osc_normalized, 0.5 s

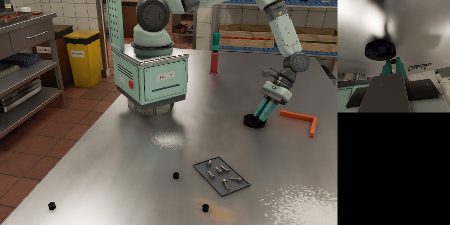R 249 -370 806, -62 2 -79, -4 -100 0, 15. Camera -540 -1012 1318, 47 76 -46, 85 -53 0

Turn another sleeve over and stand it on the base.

[0.000, -0.004, -0.029, 0.000, 0.000, 0.000, 0.99]
